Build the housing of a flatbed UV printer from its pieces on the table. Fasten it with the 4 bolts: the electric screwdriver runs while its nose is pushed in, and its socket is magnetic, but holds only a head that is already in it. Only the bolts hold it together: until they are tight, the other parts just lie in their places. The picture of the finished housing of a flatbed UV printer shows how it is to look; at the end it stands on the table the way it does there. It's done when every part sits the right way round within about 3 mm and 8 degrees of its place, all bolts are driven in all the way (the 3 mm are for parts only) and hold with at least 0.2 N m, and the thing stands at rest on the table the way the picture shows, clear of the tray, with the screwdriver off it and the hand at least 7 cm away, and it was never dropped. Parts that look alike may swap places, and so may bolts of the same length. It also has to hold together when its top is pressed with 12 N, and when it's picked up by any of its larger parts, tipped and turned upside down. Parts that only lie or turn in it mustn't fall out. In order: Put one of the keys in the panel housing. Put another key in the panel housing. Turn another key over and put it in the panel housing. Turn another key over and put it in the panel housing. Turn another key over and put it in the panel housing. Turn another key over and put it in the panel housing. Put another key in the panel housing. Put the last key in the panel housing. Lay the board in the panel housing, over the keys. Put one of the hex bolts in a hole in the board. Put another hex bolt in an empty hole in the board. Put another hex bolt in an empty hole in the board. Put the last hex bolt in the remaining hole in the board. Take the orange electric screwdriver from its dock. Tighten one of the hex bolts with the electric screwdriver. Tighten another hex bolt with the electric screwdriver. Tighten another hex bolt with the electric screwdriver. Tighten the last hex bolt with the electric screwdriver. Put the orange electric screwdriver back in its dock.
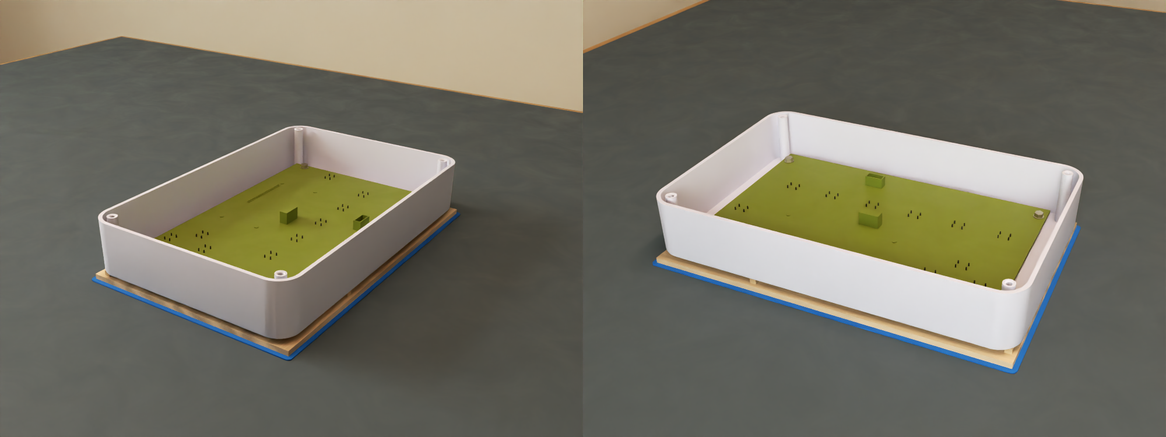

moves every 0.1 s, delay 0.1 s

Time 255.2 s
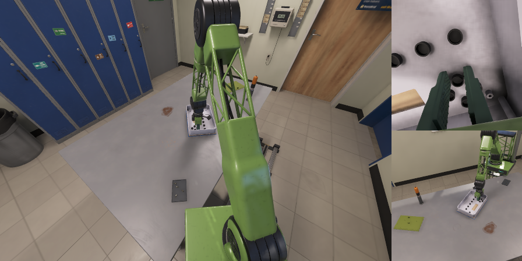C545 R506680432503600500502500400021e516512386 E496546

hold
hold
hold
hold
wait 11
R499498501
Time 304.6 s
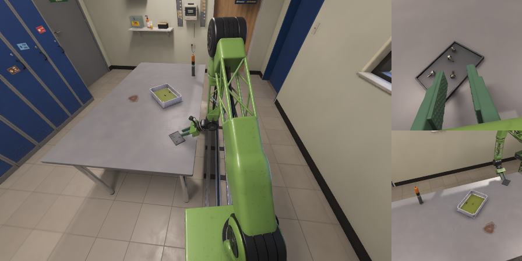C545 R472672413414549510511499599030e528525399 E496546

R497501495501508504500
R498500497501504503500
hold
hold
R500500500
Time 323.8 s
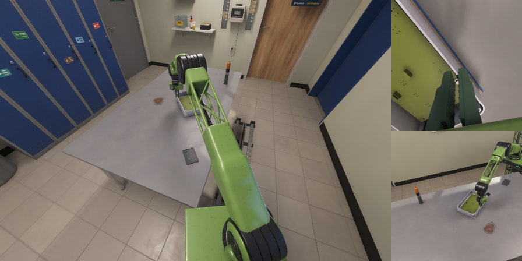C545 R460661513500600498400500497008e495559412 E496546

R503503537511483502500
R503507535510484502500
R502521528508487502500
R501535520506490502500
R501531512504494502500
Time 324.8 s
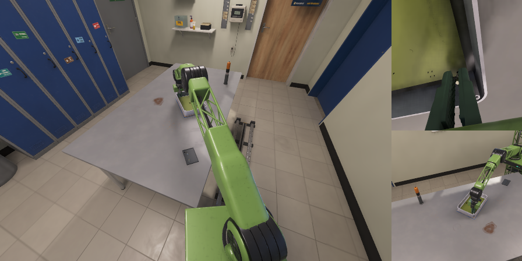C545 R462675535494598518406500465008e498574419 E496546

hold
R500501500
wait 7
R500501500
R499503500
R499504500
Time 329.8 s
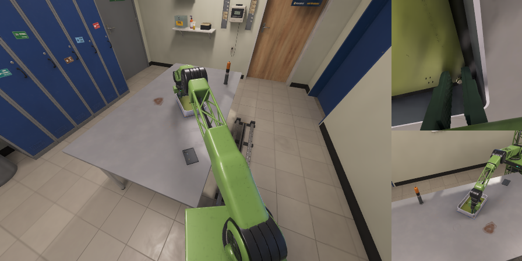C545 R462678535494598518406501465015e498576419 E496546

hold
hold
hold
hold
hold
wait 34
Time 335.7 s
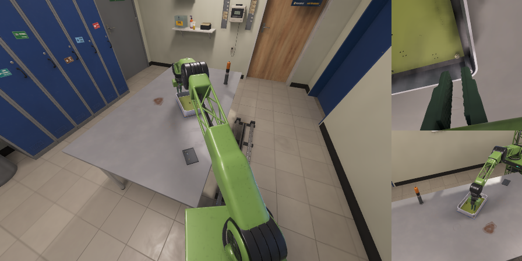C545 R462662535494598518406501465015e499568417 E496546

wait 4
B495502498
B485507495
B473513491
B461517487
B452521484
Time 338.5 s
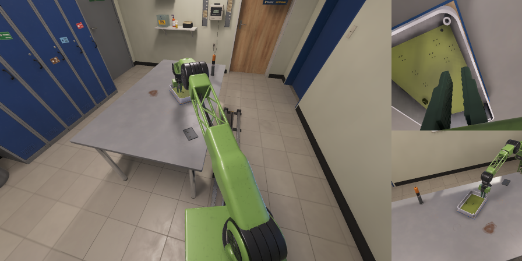C545 R462662535494598518406501465015e499568417 E496546

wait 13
R500500497
R501501493500500500515
R502501481499500500500
R504503467498500499500
R507503455498500499500
R509503450497500499500
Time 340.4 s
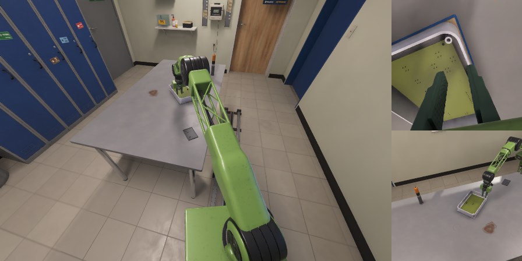C545 R463663527494598517406501465030e499559413 E496546

R510502447497499499500
R509503446497499499500
R510504446496500499500
R511505446496500499500
R512504447496499499500
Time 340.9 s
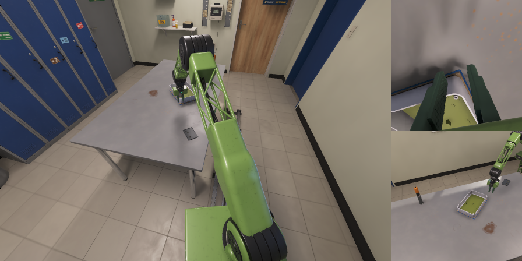C545 R468665499496599513406500465030e501537401 E496546

R512502447497499499500
R512503447496500499500
R511504446496500499500
R511505447496500499500
R512505448497500498500
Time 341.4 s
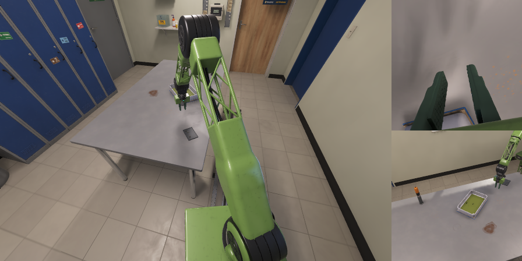C545 R474667471497600508407500464030e502521390 E496546

R512508449497500498500
R512513449496500499500
R512513449496499499500
R512510449497499499500
R512505452497500499500
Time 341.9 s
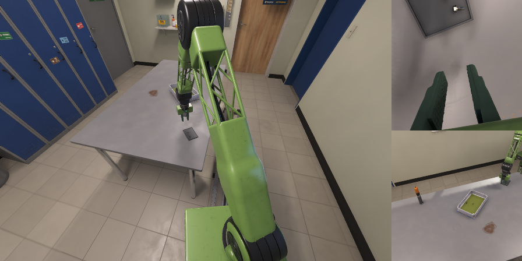C545 R481672443499600503407500464030e503512382 E496546

R513503456497500499500
R510502467
R505501481498500500500
R502501493
R501501498
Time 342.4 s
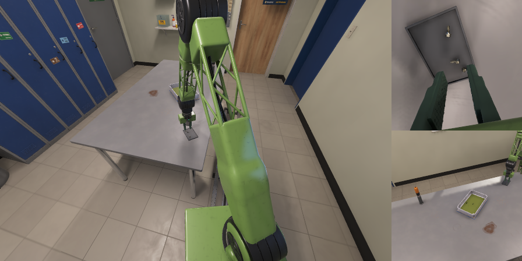C545 R486674424500600499407500463030e504507376 E496546

R500500499
hold
hold
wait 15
R500501500500500499491
R501503500
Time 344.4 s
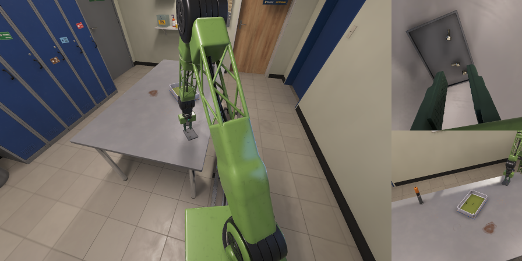C545 R486674423500600498407500464030e504507376 E496546

R501507500
R501512499500501500500
R500515499500502500500
R500512499
R501508500
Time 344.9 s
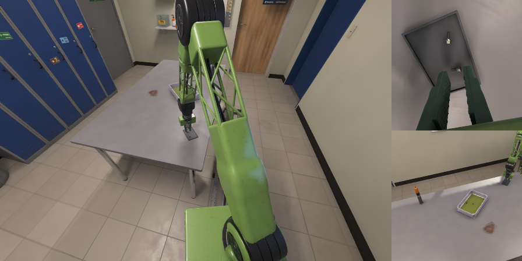C545 R487679423501600498406500465021e502510379 E496546

R501505500
R500505500
R499504500
R500504500
R500503500
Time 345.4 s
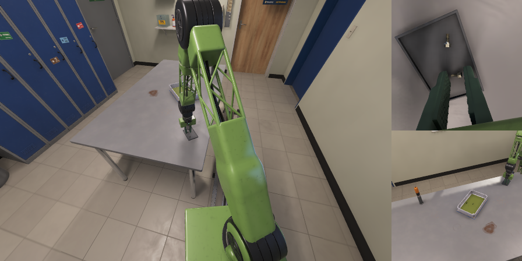C545 R487682423501600498406500465021e502512381 E496546

hold
hold
R500500500500500500479
hold
hold
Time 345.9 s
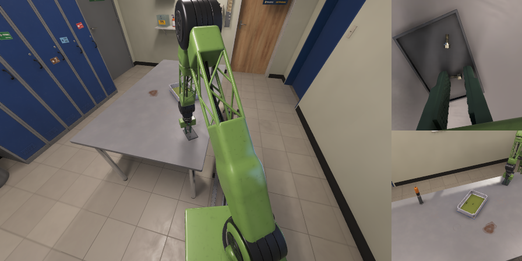C545 R487683423501600498406500465017e501513382 E496546

hold
hold
hold
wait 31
R500498500
R501488500500501500500
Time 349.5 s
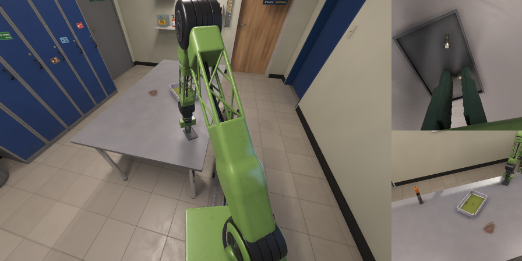C545 R487683423501600498406500465014e501513382 E496546

R502479500500503500500
R503481501500508500500
R504491503500513500500
R506498505500517500500
R507500505500518500500
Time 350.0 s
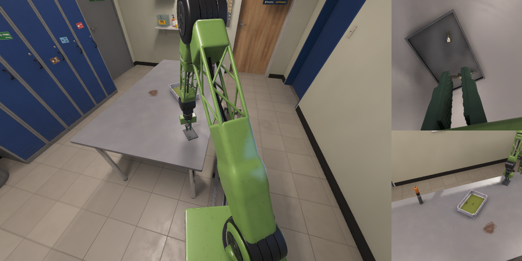C545 R488676423501600498402500479014e504508378 E496546

R507502505500518500500
R506503505500519500500
R507502505500519500500
R507502505500519500500
R507502505500518500500
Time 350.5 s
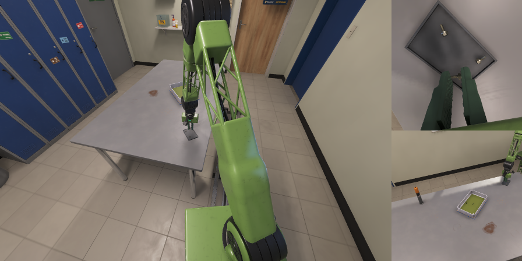C545 R492677426500600498401500514014e507509380 E496546

R507502505500518500500
R507502505500519500500
R507502504501519500500
R507502504501518500500
R507502504500518500500
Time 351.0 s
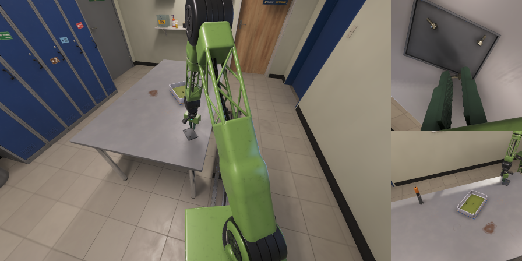C545 R495678428500600499412500547014e509510382 E496546

R507502505500519500500
R507502505500519500500
R507502504500519500500
R507502504500519500500
R507505504500518500500
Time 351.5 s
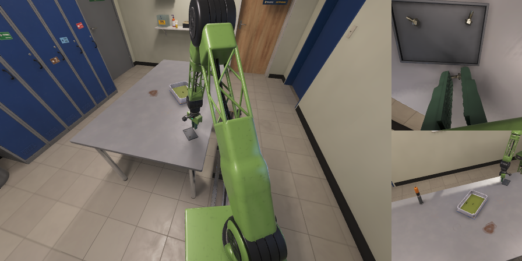C545 R499679431499600499433500574014e512511384 E496546

R508507503500518500500
R508508503500519500500
R508507503500519500500
R507506504500517500500
R505505503500515500500
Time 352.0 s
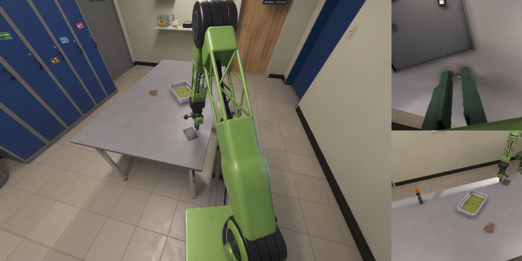C545 R502682433499600499462501593014e514514387 E496546

R503502502500510500500
R502501501501505500500
hold
R500500500500501500515
R500500500499500500511
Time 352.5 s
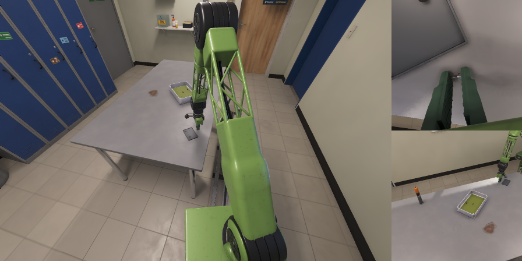C545 R504683434499600500474500597014e516515388 E496546

hold
hold
hold
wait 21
R500498500
R500494500500499501500
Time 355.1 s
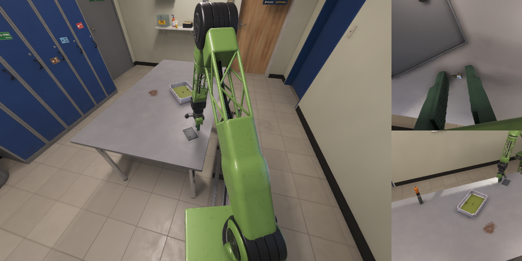C545 R504683434499600499474501597026e516515388 E496546

R500491500500496503500
R500492500499492505500
R499495500497489507504
R499497500496487509500
R499497501495485510500
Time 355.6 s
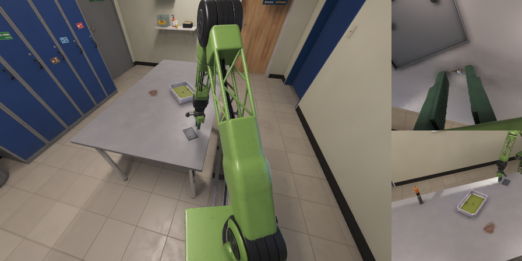C545 R503680433492600497464500593030e519513387 E496546

R499497501495485510500
R499498501494485509500
R499498500494485509500
R500498500493485509500
R500497500493485509500
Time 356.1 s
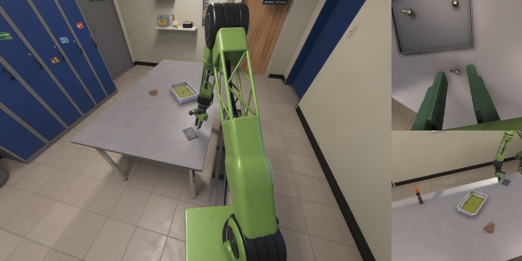C545 R503678434478596483440500580030e525516391 E496546

R499498500492484508500
R499498500492485507500
R500497500491485507500
R500497499491485507500
R500498500491485506500
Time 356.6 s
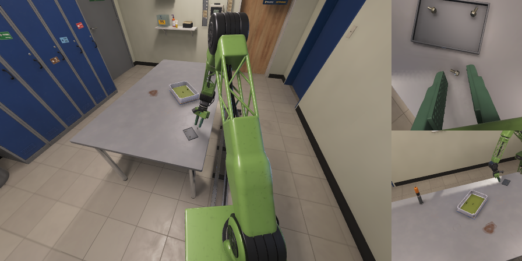C545 R503676434472588463420500560030e528522397 E496546

R500498500490485505500
R500497500490485505500
R500498500490485504500
R500497500490485504500
R500498500489485503500
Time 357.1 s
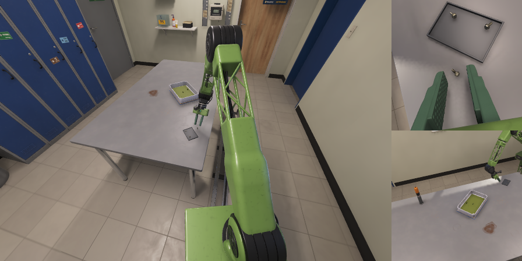C545 R503675434477578441407500536030e527532404 E496546

R501497500489485502500
R501497499489485502500
R501499500489485501500
R501504500488484500500
R501505501488484500500
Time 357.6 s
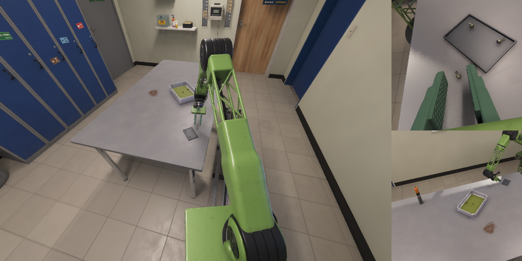C545 R504673434493563423400499509030e521544410 E496546

R501503501489485500500
R501499500489485499500
R501497500490486498500
R501498500492489498500
R501498500495493499500
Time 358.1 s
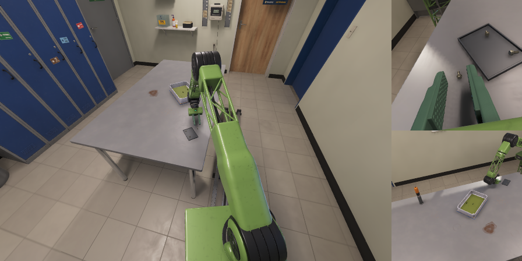C545 R504674435516547413402499481030e511557415 E496546

R501499500497496499500
R500500500
hold
hold
hold
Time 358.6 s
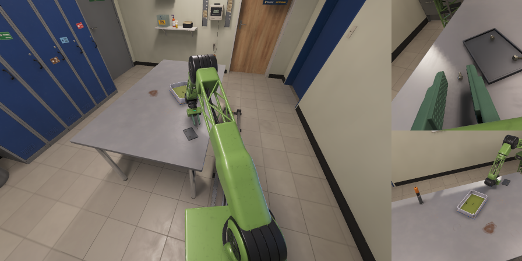C545 R505673435523542412403499474030e508560416 E496546

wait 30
R500500500500500500486
R500501498
R500503495
R501505491500501501500
R502507488
R503507490
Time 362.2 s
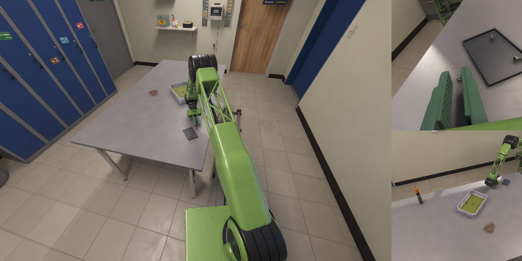C545 R505675433522542412403499475016e508559416 E496546

R501506495
R501505499
R500505501
R500504501
R500503500
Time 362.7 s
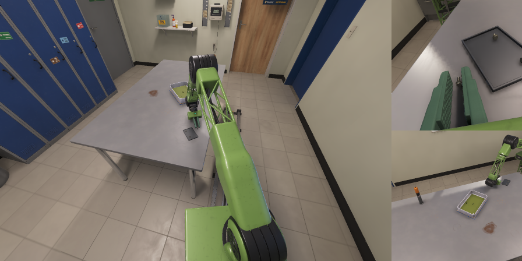C545 R505678430522542412403498475016e509560416 E496546

R500503500
hold
hold
R500500500501500500492
R500500500501500500484
